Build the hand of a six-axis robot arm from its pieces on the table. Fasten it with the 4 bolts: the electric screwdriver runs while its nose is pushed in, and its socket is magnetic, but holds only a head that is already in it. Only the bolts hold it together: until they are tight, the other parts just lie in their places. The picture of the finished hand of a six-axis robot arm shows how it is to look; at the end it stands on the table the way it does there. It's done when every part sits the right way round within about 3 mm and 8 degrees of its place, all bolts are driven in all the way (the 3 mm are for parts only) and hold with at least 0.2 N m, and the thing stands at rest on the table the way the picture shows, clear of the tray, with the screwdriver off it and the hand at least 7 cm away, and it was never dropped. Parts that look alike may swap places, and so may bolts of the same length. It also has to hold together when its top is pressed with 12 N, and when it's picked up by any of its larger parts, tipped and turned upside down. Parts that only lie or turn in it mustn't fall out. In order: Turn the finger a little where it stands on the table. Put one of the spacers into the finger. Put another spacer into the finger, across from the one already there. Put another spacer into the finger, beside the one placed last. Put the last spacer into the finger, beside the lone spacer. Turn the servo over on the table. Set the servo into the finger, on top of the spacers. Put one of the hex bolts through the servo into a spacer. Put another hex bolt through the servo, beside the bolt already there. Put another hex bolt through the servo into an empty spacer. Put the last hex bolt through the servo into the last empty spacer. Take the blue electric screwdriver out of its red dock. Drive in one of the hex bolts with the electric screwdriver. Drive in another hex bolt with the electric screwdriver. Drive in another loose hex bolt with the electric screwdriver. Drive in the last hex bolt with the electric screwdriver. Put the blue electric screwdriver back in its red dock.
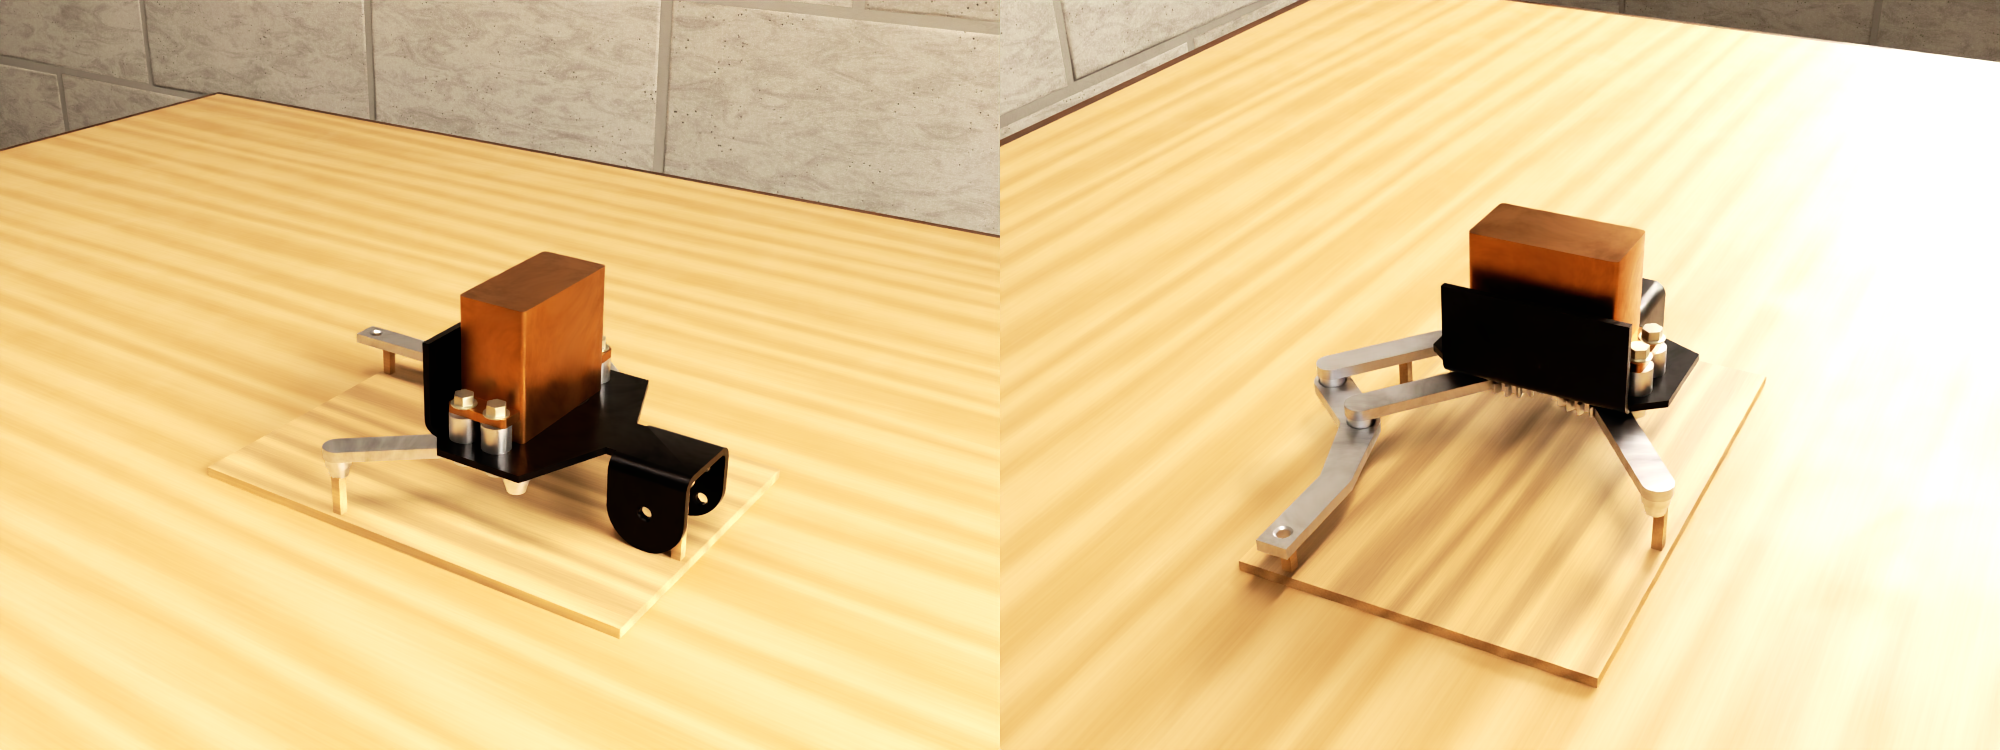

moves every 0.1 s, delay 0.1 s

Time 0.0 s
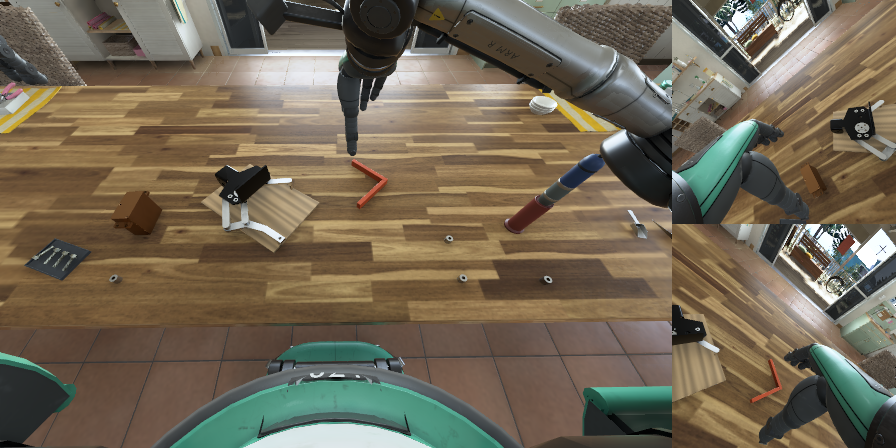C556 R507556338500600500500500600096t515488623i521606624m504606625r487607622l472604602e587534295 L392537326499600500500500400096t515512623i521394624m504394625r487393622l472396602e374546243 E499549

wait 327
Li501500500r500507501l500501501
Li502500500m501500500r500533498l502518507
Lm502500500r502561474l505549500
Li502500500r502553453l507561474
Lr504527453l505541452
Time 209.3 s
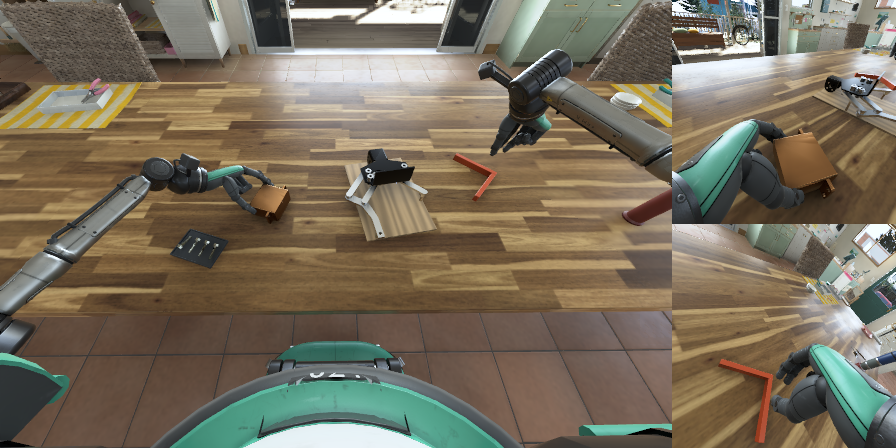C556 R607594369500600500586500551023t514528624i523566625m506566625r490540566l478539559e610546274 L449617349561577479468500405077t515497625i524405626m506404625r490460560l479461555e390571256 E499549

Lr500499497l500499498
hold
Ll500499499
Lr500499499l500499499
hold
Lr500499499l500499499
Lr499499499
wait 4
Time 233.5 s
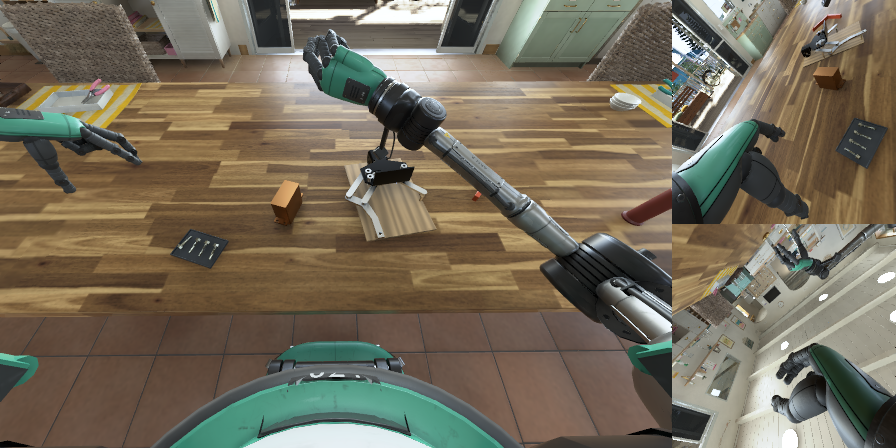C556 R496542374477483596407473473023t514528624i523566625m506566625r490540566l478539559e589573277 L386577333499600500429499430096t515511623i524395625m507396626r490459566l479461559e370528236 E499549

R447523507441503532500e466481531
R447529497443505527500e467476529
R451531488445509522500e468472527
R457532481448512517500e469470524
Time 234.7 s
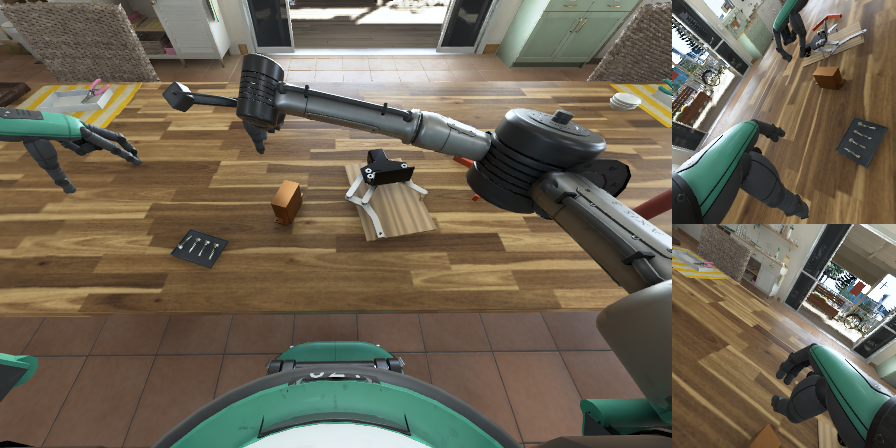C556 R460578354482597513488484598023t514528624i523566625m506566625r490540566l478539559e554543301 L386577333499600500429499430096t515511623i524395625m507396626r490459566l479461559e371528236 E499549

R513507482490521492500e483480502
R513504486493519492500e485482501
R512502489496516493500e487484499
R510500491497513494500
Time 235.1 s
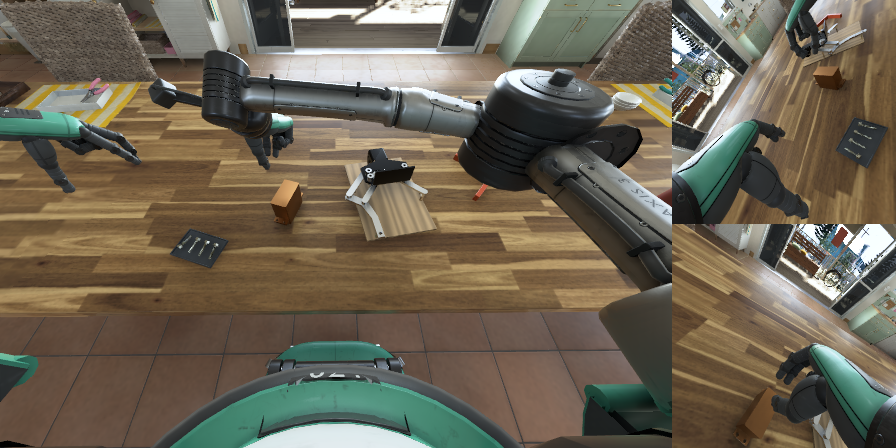C556 R465581346493600503517499598023t514528624i523566625m506566625r490540566l478539559e548534302 L386577333499600500429499430096t515511623i524395625m507396626r490459566l479461559e371528236 E499549

R508498493498509496500e493491499
R506500495499506497500
hold
hold
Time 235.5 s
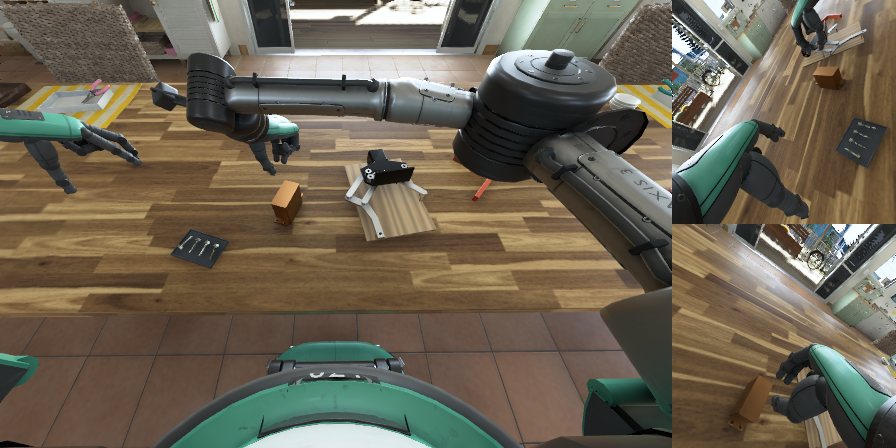C556 R469582344500600500532500595023t514528624i523566625m506566625r490540566l478539559e545531302 L386578333499600500429499430096t515511623i524395625m507396626r490459566l479461559e371528236 E499549

hold
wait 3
R500501500t501497500i500503500m501503500
R500505499t501494500i500506500m501506500
R500509499t500497500i500503500m500503500
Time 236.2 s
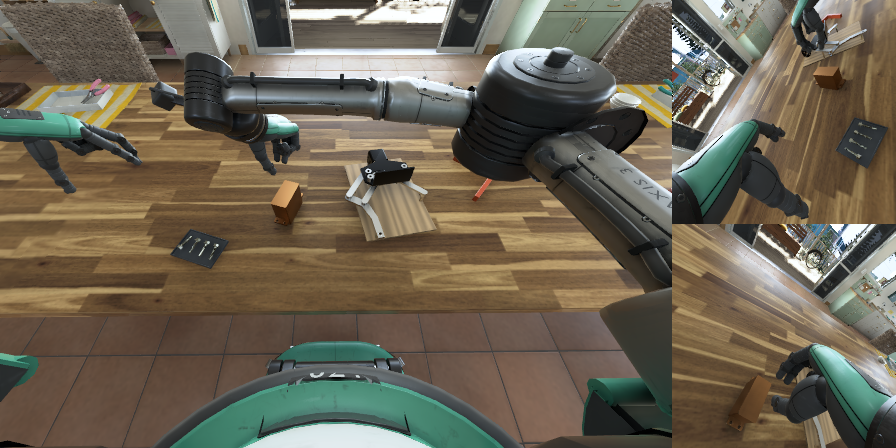C556 R469582344500600500532499595024t515527624i523566625m506566625r490540566l478539559e545531302 L386577333499600500429499430096t515511623i524395625m507396626r490459566l479461559e371528236 E499549

R500512499t500494500i500506500m500506500
R500513500t500497500i500502500m500503500
R500514500t500493500i500507500m500507500
R500513500t500498500i500502500m500502500
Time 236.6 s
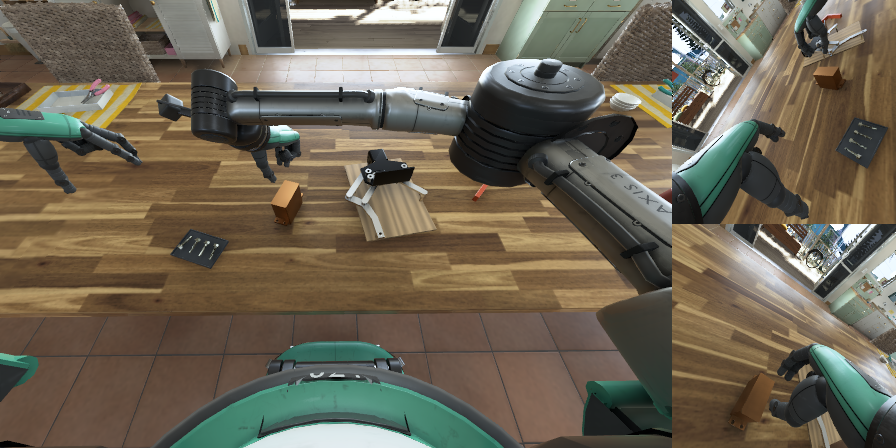C556 R469586343500600500532500595037t515521624i523573625m506573625r490540566l478539559e544533302 L386577333499600500429499430096t515511623i524395625m507396626r490459566l479461559e371528236 E499549

R500513500t500493500i500507500m500506500
R501513500t500498500i500502500m500502500
R501513500t500493500i500507500m500507500
R500512499t500498500i500502500m500502500
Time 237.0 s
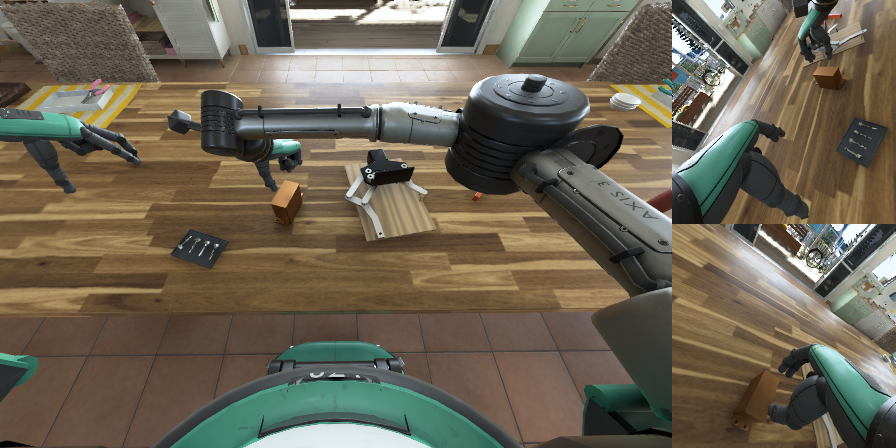C556 R469592343500600500532500595049t515515624i523579625m506579626r490540566l478539559e544536302 L386577333499600500429499430096t515511623i524395625m507396626r490459566l479461559e371528236 E499549

R500512499t500493500i500506500m500506500e499511499
R500510499t500489500i500510500m500510500
R501506500500501500500t500485500i500514500m500515500
Rt501485500i500513501m500517500
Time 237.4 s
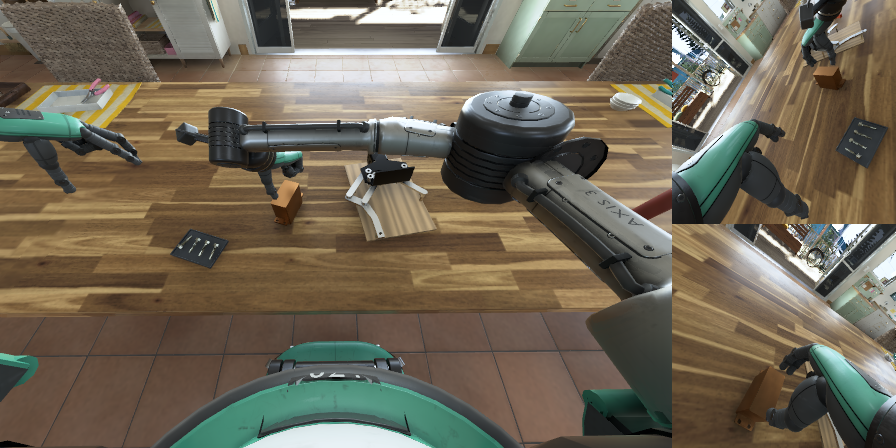C556 R469596343500600500532500595064t515507625i524587626m507586626r490540566l478539559e544539301 L386577333499600500429499430096t515511623i524395625m507396626r490459566l479461559e371528236 E499549

R500500500t500487498i500512499m500513499
Ri500508498
Rt500496499m500503500
hold
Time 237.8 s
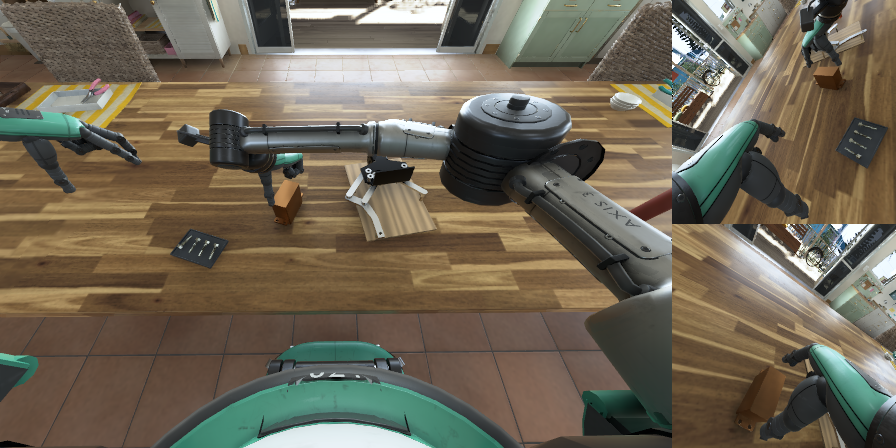C556 R469597343500600500533500595096t515490623i523601626m507604625r490540566l478539559e544540301 L386577333499600500429499430096t515511623i524395625m507396626r490459566l479461559e371528236 E499549

hold
hold
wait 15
R500505500
R499513500e498513497
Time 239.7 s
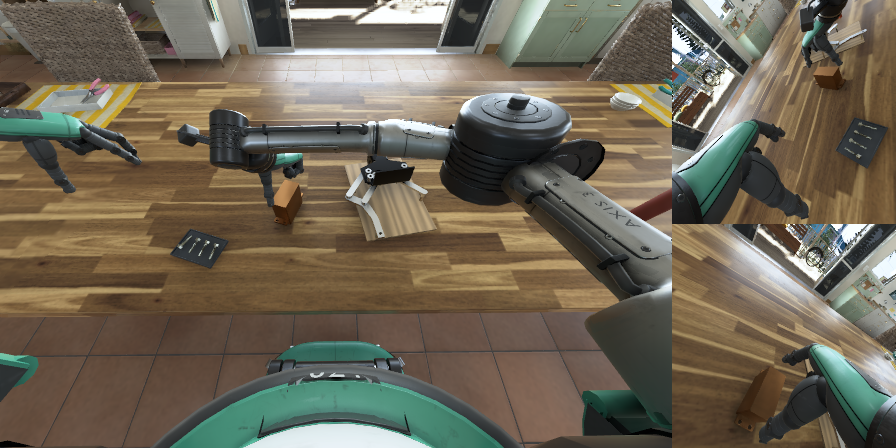C556 R469597343500600500533500595096t515489623i523601626m507605626r490540566l478539559e544540301 L386577333499600500429499430096t515511623i524395625m507396626r490459566l479461559e371528236 E499549

R499520500e498521495
R500522499
R500521499
R500517500
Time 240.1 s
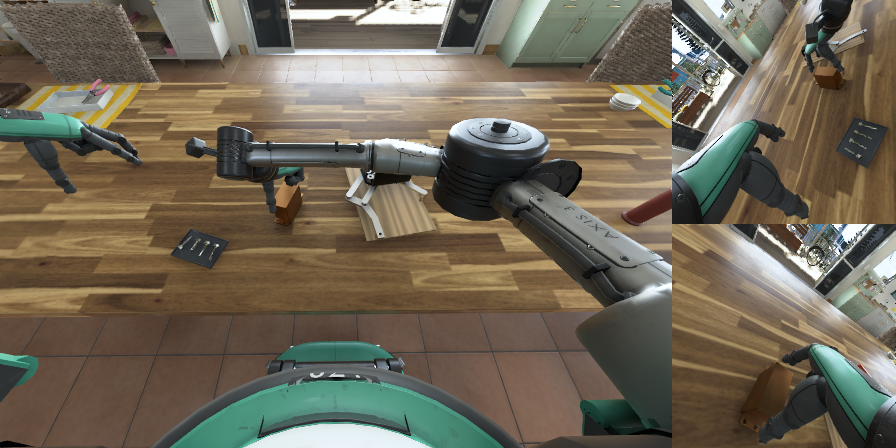C556 R468604343500600500533500595096t515489623i523601626m507605626r490540566l478539559e543546300 L386578333499600500429499430096t515511623i524395625m507396626r490459566l479461559e371528236 E499549

R500510500500500500500
hold
Ri500504499
R500501499t500504501i500502499
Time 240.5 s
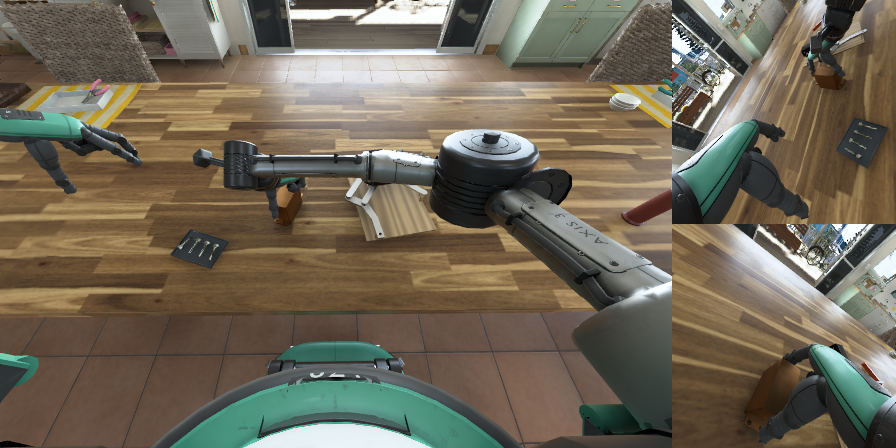C556 R468609344500600500533500594096t515489623i523603625m507605626r490540566l478539559e543548299 L386578333499600500429499430096t515511623i524395625m507396626r490459566l479461559e371528236 E499549

Rt500510501i500501500m500494500
Rt500515501m500489500
Rt500512500m500489500
Rt500511500m500489500
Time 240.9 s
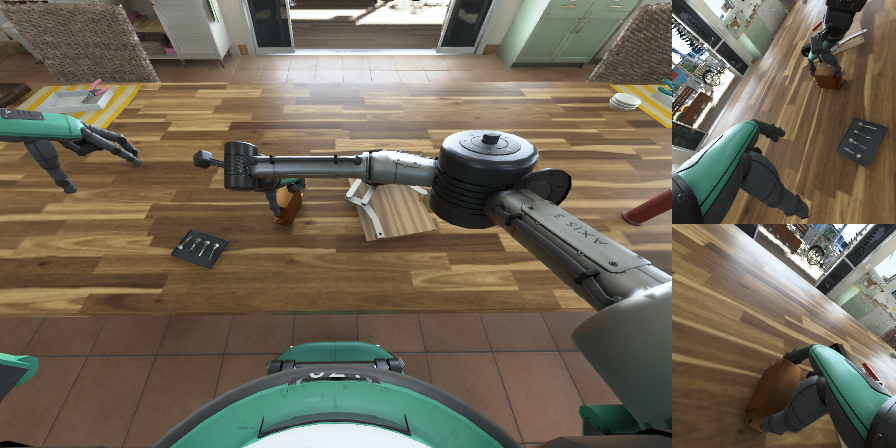C556 R468609343500600500533500594085t515501625i523604625m507597626r490540566l478539559e543549299 L386578333499600500429499430096t515511623i524395625m507396626r490459566l479461559e371528236 E499549

Rt500506501i500495502m500497500
Rt501518500i500489503m500491500r500500497l501501498
Rt501531498i499483504m499485499
Rt501534497m499484499r500500497l501501497
Rt502535496m499484498r500500497
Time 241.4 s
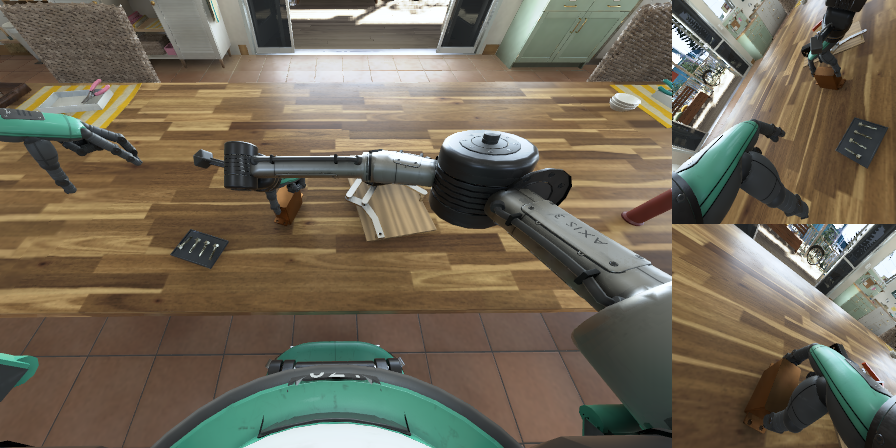C556 R468609343500600500533500594081t515503625i524601626m507595626r490541564l479540558e543548299 L386578333499600500429499430096t515511623i524395625m507396626r490459566l479461559e371528236 E499549

Rl500500498
Rm500484499r500500497l500500498
Rt502534496l500500498
Rr500501497l500501498
Rl500501498
Rr500501498l500501498
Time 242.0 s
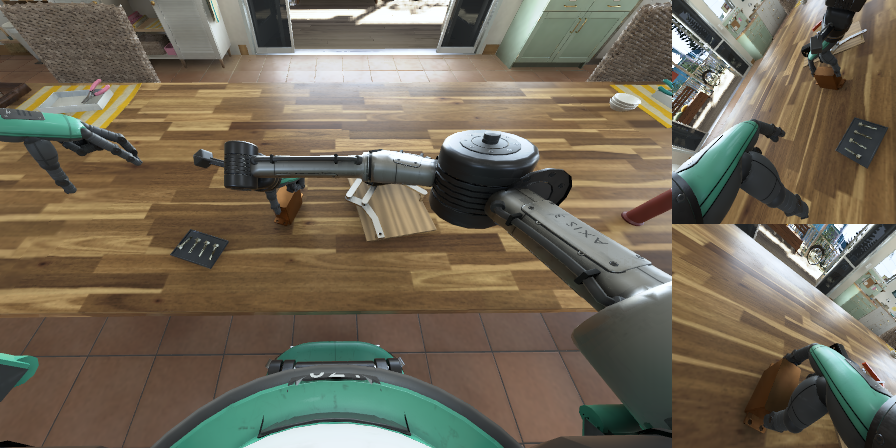C556 R468609343500600500533500594080t515503625i523601626m506595625r490541558l478541553e543549299 L386578333499600500429499430096t515511623i524395625m507396626r490459566l479461559e371528236 E499549

Rr500501498l500501498
hold
Rr500501499
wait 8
R500494499t501534496
R500485499
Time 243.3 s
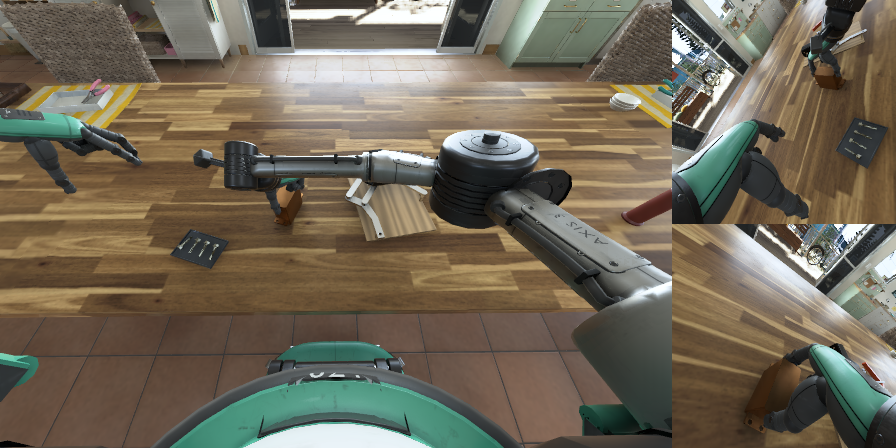C556 R468609343500600500533500594080t515503625i523601626m506595625r490542556l478542551e543548299 L386578333499600500429499430096t515511623i524395625m507396626r490459566l479461559e371528236 E499549

R503470501500498500500i500487502
R507455503500494500500
R517452508501486500500
R527458511500477500500i499488502
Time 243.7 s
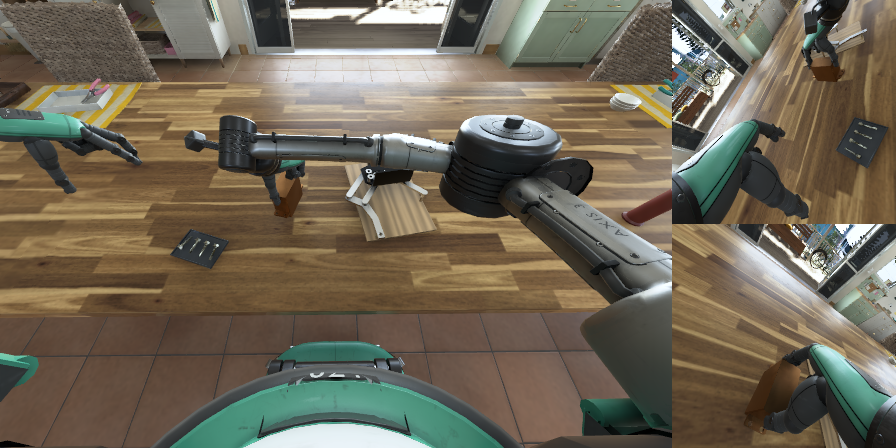C556 R470597344500600500527500596080t514502624i524600626m506594626r490542556l478542551e546545300 L386578333499600500429499430096t515511623i524395625m507396626r490459566l479461559e371528236 E499549

R535466515500471500500t503536497m500487499e558481502
R536468516500469500500
R535471516500468500500
R534474515500468501500
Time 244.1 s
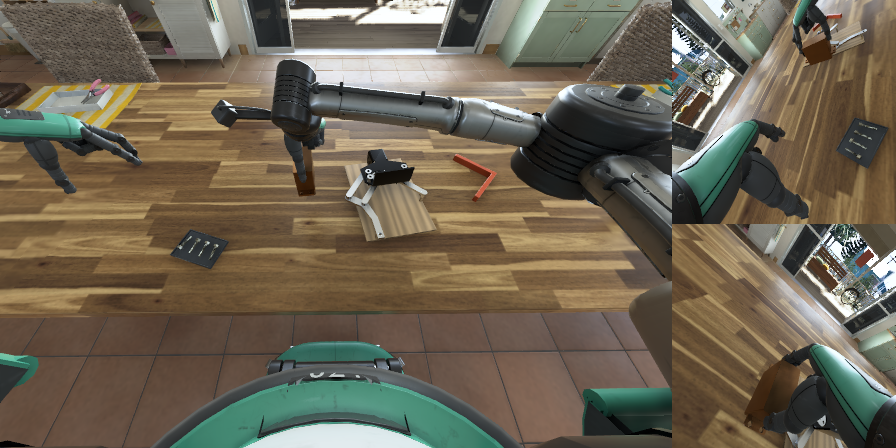C556 R483584350501600500488500599080t515501625i524600626m507594626r490542556l478542551e566537301 L386578333499600500429499430096t515511623i524395625m507396626r490459566l479461559e371528235 E499549

R535478515500468501500i499489502e545492487
R535480515500469500500
R536482516500469500500
R535484516500469501500
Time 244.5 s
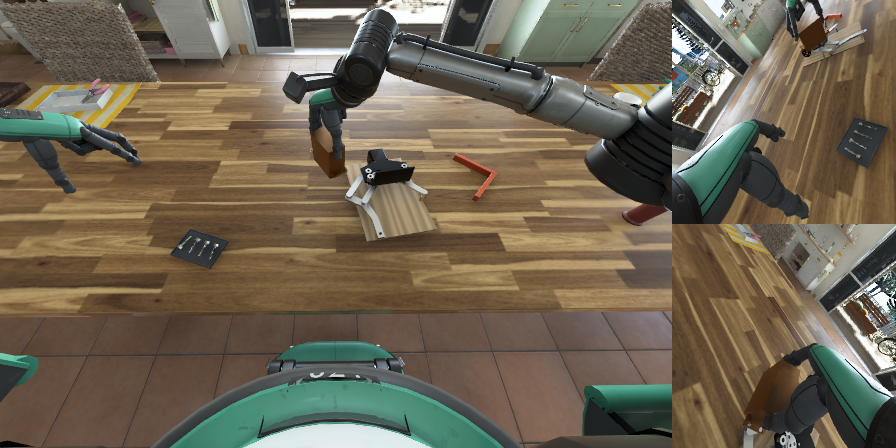C556 R498576356502600500446501584080t515501625i524600626m507594626r490542556l478542551e584534296 L386577333499600500429499430096t515511623i524395625m507396626r490459566l479461559e371528236 E499549

R536486516500469501500
R536488515500468500500
R536491515500468500500
R535494515500468500500t503536496
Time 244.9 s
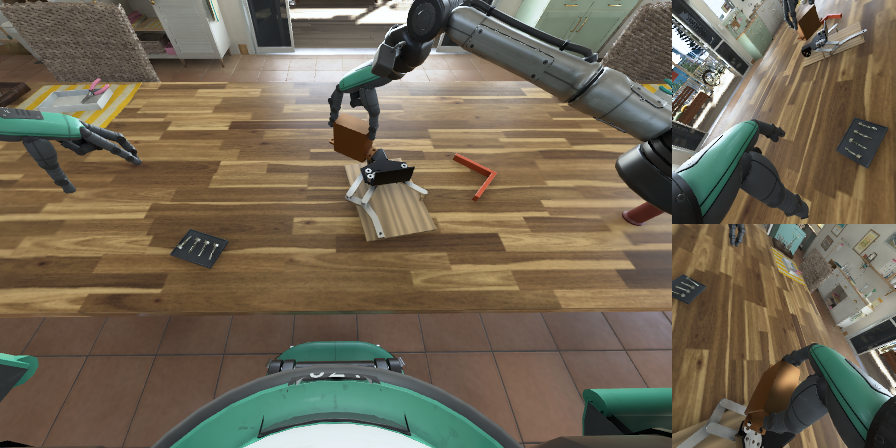C556 R512572362501600500415501553080t515501625i524600626m507594626r490542556l478542551e592535292 L386577333499600500429499430096t515511623i524395625m507396626r490459566l479461559e371528236 E499549

R534497515500469500500
R534499515500468500500i499490502
R534504515500469500500
R534509514501470500500
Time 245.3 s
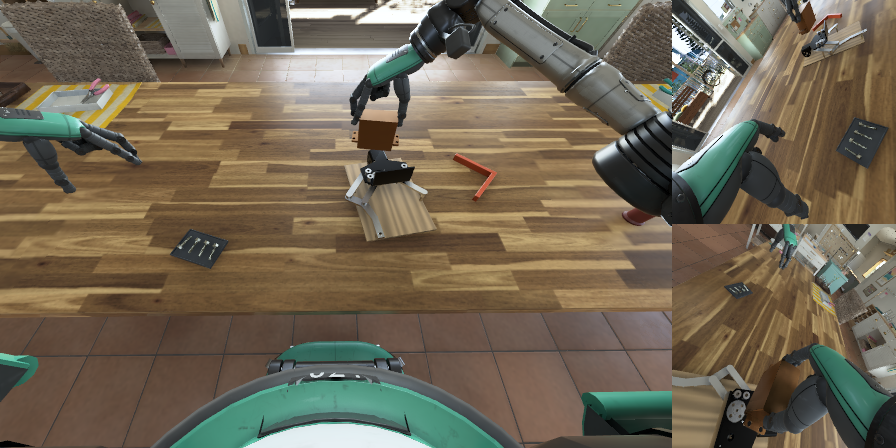C556 R526572368500600499401501511080t515501625i523600626m507594626r490542556l478542551e587537294 L386577333499600500429499430096t515511623i524395625m507396626r490459566l479461559e371528235 E499549

R526517507501476499500
R516523499500485499500m499486499
R506525494e499507499
R503521494
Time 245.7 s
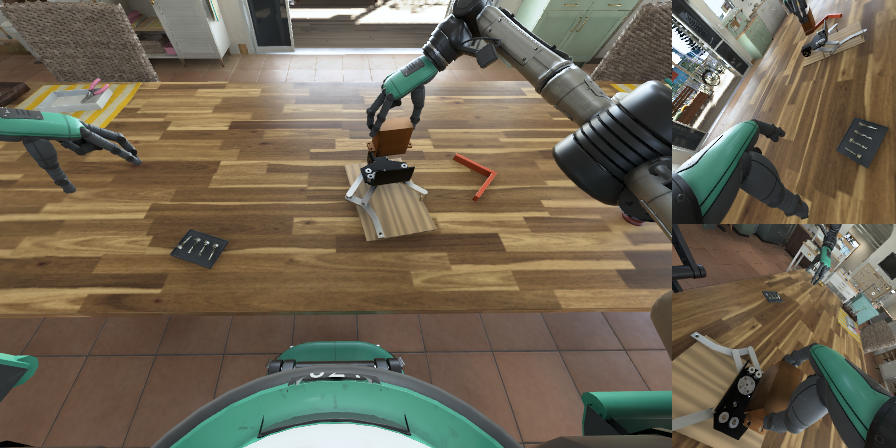C556 R536581370500600499402500483080t515502625i523600626m506594626r490542556l478542551e578537298 L386577333499600500429499430096t515511623i524395625m507396626r490459566l479461559e371528235 E499549

R501513496
hold
hold
hold
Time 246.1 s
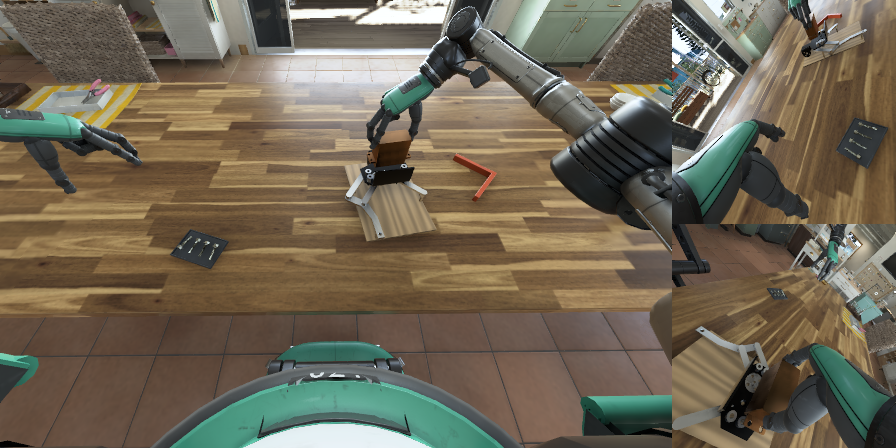C556 R536586369501600499402501483080t516502625i523600626m506593626r490542556l478542551e579540297 L386578333499600500429499430096t515511623i524395625m507396626r490459566l479461559e371528236 E499549

hold
hold
R500497499
hold
Rt502536496
Ri500491502
hold
hold
Rt501536496m500486499
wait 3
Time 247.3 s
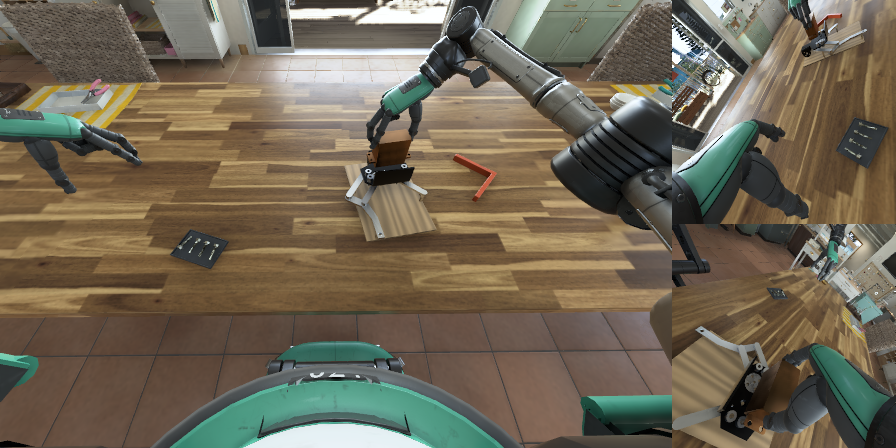C556 R536586369501600499402501483080t515502625i523600626m506594626r490542556l478542551e579540297 L386578333499600500429499430096t515511623i524395625m507396626r490459566l479461559e371528236 E499549

hold
hold
hold
hold
Rt502536496
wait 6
Ri499492502
hold
Rt502536496
hold
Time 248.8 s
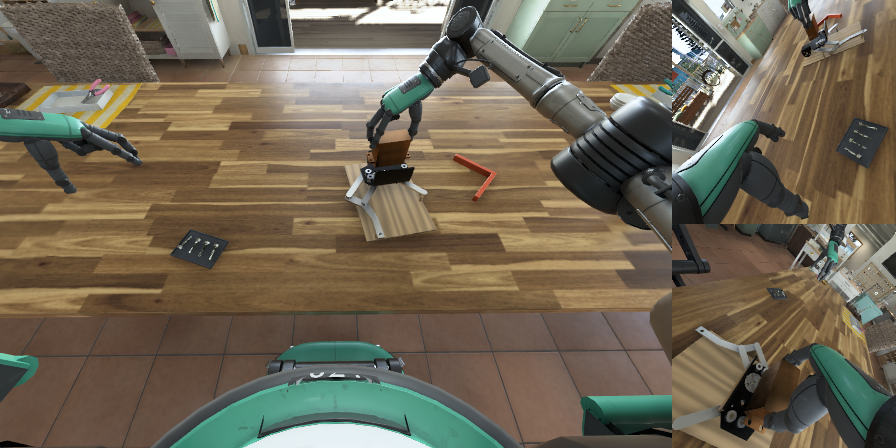C556 R536586369501600499402501483080t515503625i523600626m506595626r490542556l478542551e579540297 L386578333499600500429499430096t515511623i524395625m507396626r490459566l479461559e371528236 E499549

Ri500491502m500484499
hold
hold
hold
R500498496t502533496m500481498
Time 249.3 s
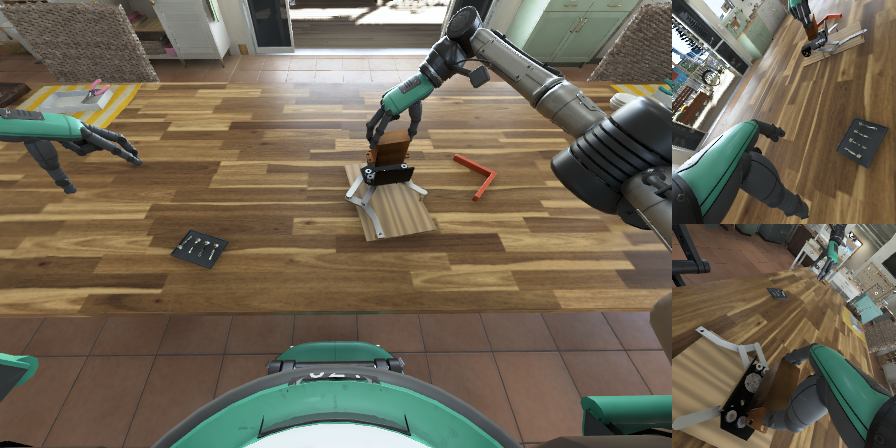C556 R536586369501600499402501483079t515505625i523600626m506596626r490542556l478542551e579540297 L386578333499600500429499430096t515511623i524395625m507396626r490459566l479461559e371528236 E499549

R501500491
R501501488500500501500
R502502488499500501500t501533496
R501502491
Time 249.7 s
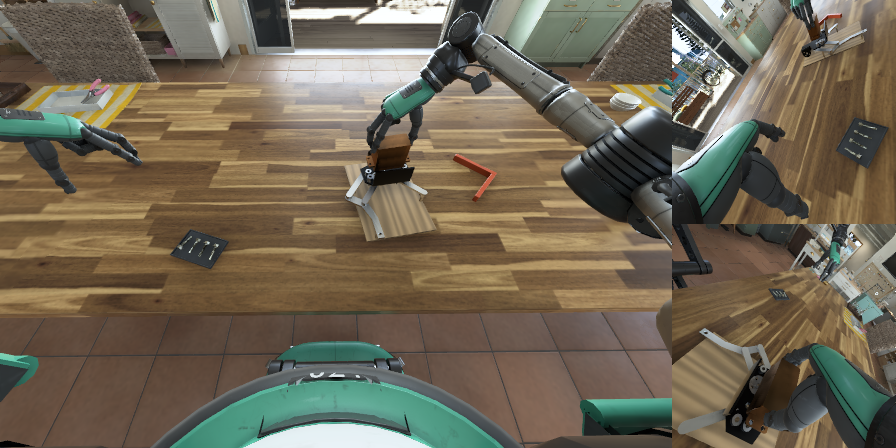C556 R536587366500600499402500483079t516505625i523600626m506596626r490542556l478542551e583541295 L386578333499600500429499430096t515511623i524395625m507396626r490459566l479461559e371528236 E499549

R500503494
R500502497500500501500
R500502499
R500501499
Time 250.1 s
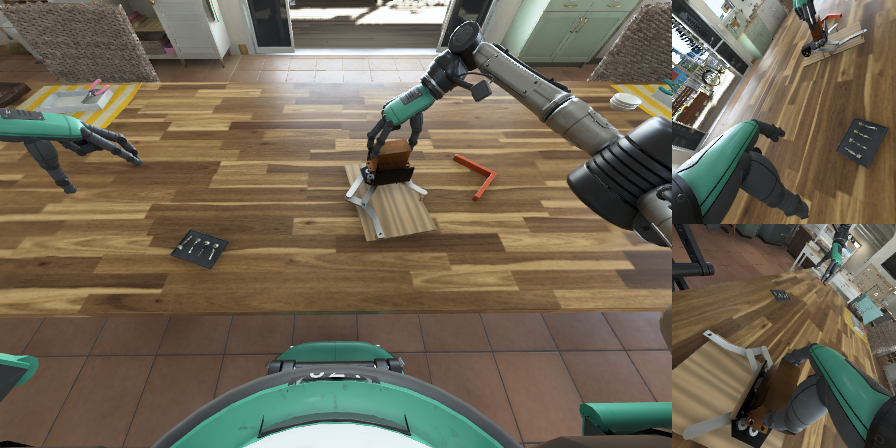C556 R536590364500600499402499483079t516505625i523600626m506596626r490542556l478542551e585543294 L386578333499600500429499430096t515511623i524395625m507396626r490459566l479461559e371528236 E499549

hold
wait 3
Rt500533496
hold
hold
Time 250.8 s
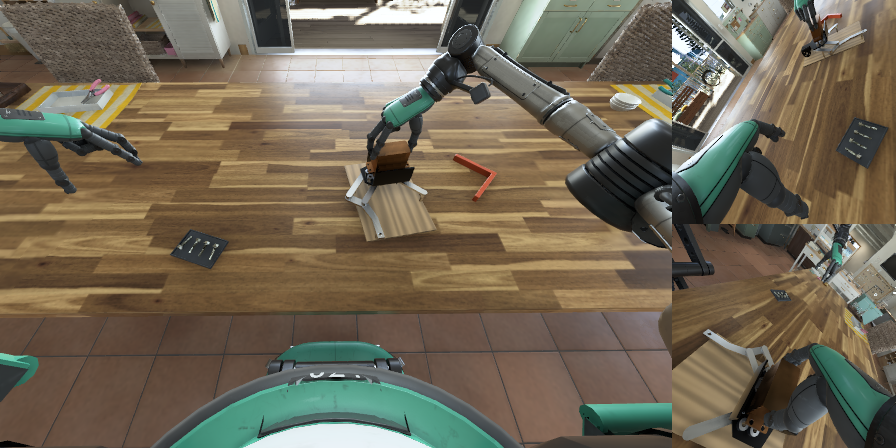C556 R536590364499600499402499483079t515505625i523600626m506596626r490542556l478542551e585544294 L386578333499600500429499430096t515511623i524395625m507396626r490459566l479461559e371528236 E499549

hold
Rt501533496
hold
Rm501481498
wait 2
Ri499492502
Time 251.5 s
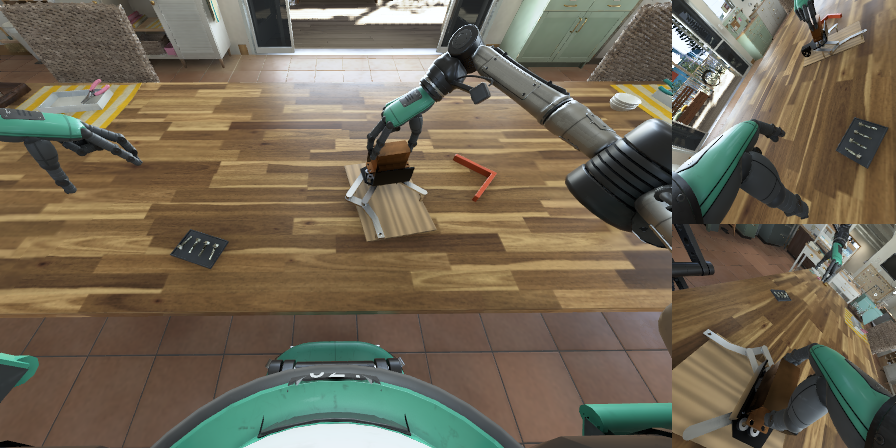C556 R536590364499600499402499483079t515505625i524600626m507596626r490542556l478542551e585544294 L386578333499600500429499430096t515511623i524395625m507396626r490459566l479461559e371528236 E499549

hold
Rm500481498
hold
Rt502533496
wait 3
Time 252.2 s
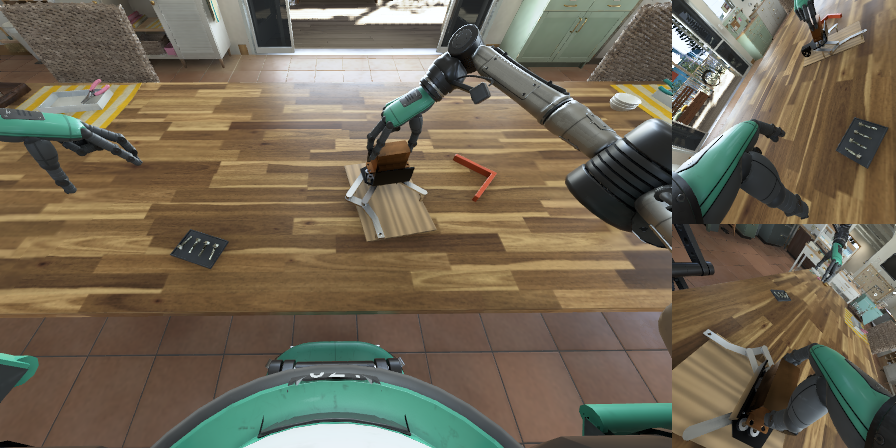C556 R536590364499600499402499483079t515505625i524601626m507596626r490542556l478542551e585544294 L386578333499600500429499430096t515511623i524395625m507396626r490459566l479461559e371528236 E499549

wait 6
R501496500499500500500
R501495500498500500500
R502495501496500500500
R502497501495501500500
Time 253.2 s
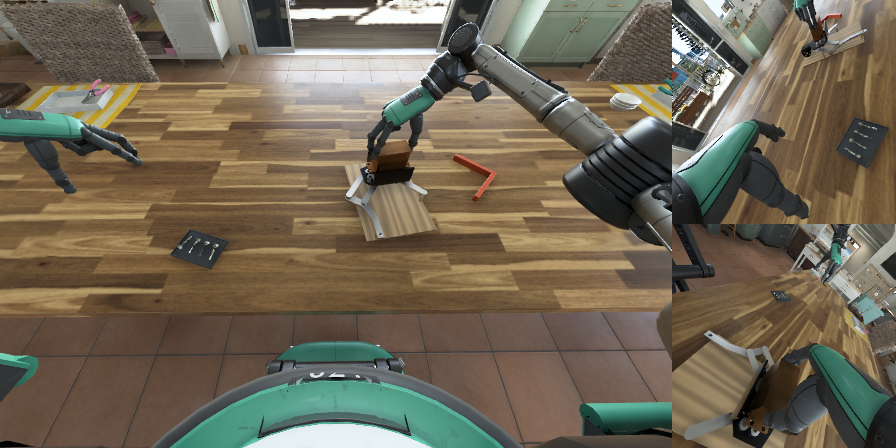C556 R537590364499600496402499482079t515505625i524601626m507596626r490542556l478542551e584543294 L386578333499600500429499430096t515511623i524395625m507396626r490459566l479461559e371528236 E499549

R502497500496500500500t502533496
hold
R500497499500500500500
Ri499492502
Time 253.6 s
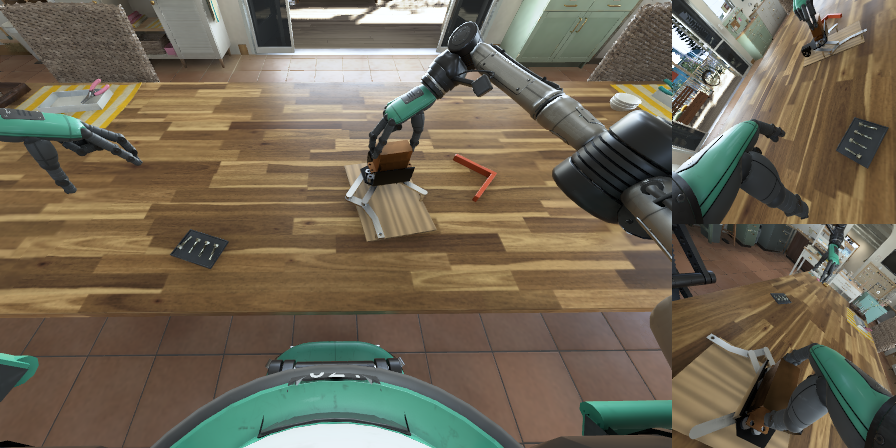C556 R538590364499600492402498483079t515505625i524601626m507596626r490542556l478542551e581542296 L386578333499600500429499430096t515511623i524395625m507396626r490459566l479461559e371528235 E499549

hold
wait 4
Rt503533496
hold
hold
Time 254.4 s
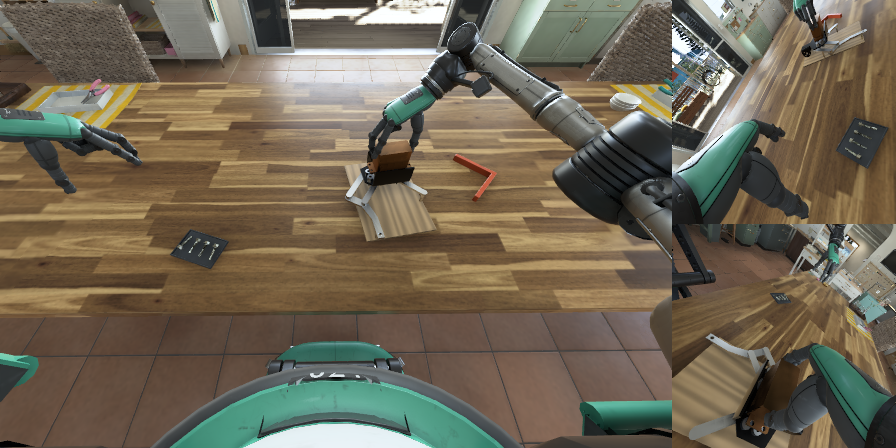C556 R537590364499600492401498483079t515505625i524601626m507596626r490542556l478542551e581543296 L386578333499600500429499430096t515511623i524395625m507396626r490459566l479461559e371528236 E499549

Rt501533496
hold
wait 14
R500498500498499501500
R500499500
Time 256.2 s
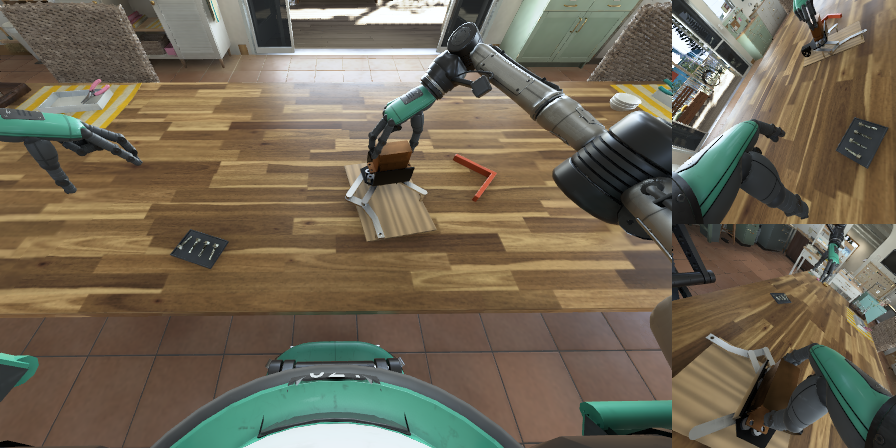C556 R537590364499600492401498483079t516505625i524601626m507596626r490542556l478542551e581543296 L386578333499600500429499430096t515511623i524395625m507396626r490459566l479461559e371528236 E499549

R499500500
R500501499
R500502499
R501501499
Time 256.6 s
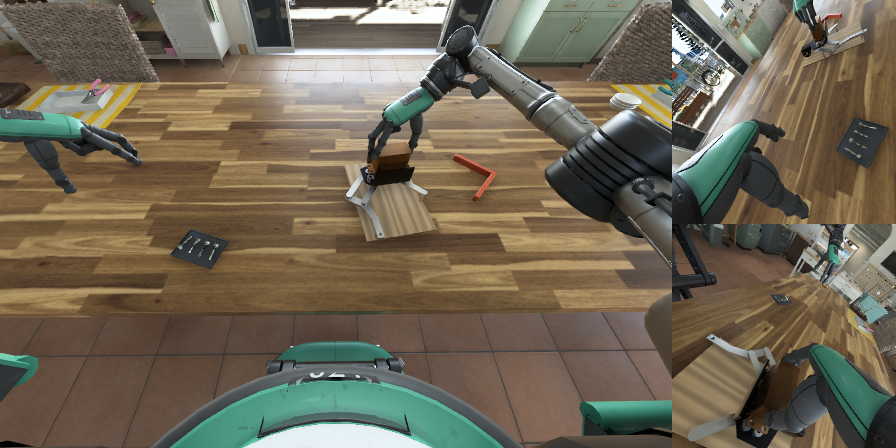C556 R537592364499599490402497482079t516505625i524601626m507596626r490542556l478542551e579543297 L386578333499600500429499430096t515511623i524395625m507396626r490459566l479461559e371528236 E499549

R500501500
R500500500
R499499499
hold
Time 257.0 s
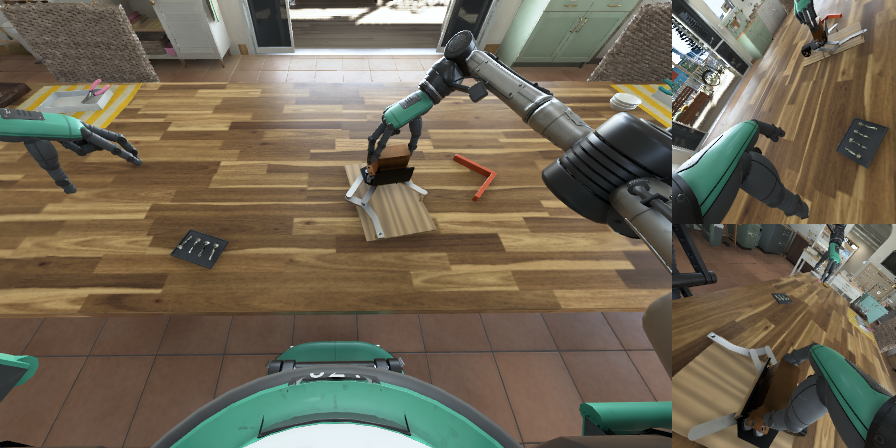C556 R537593365499599490402497482079t516505625i524601626m507596626r490542556l478542551e579543297 L386578333499600500429499430096t515511623i524395625m507396626r490459566l479461559e371528236 E499549

R500497499
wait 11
Rt501534496
hold
hold
hold
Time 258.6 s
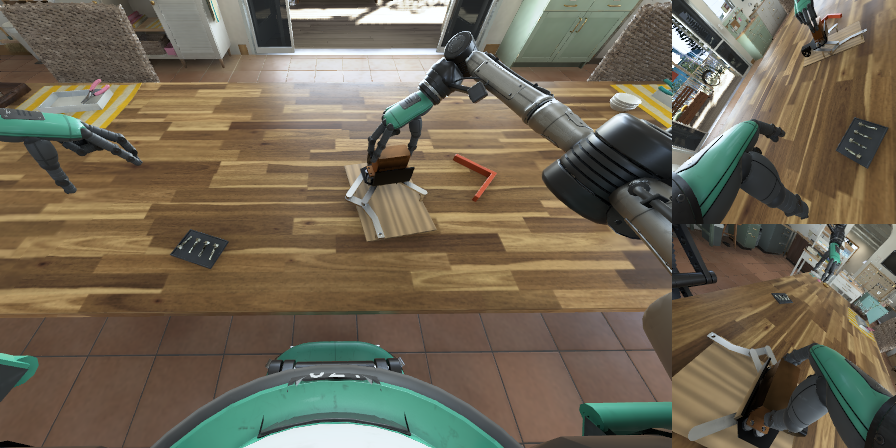C556 R537593364499599490402497482079t515505625i524601626m507597626r490542556l478542551e579544296 L386578333499600500429499430096t515511623i524395625m507396626r490459566l479461559e371528236 E499549

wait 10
R500498499499500500500
R500499499
R500499500
R500499500
R500499499t502533496
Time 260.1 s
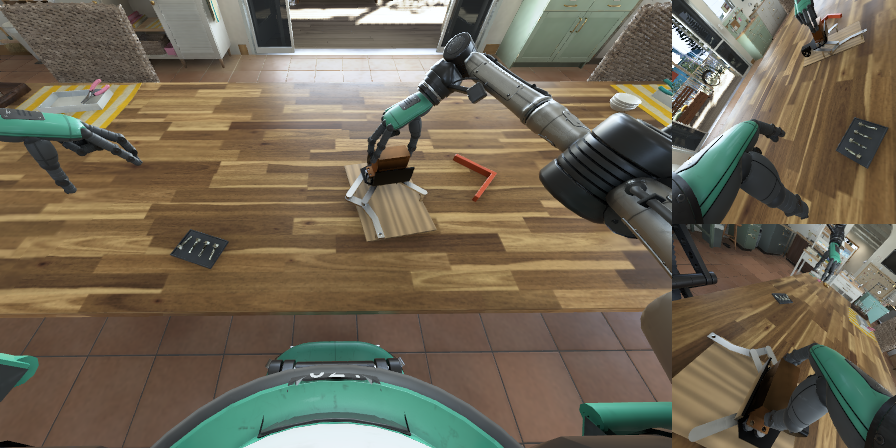C556 R537594364499599489402497482079t515505625i524601626m507597626r490542556l478542551e578544297 L386578333499600500429499430096t515511623i524395625m507396626r490459566l479461559e371528236 E499549

R500499499
R500499499
R500499500
R500500499
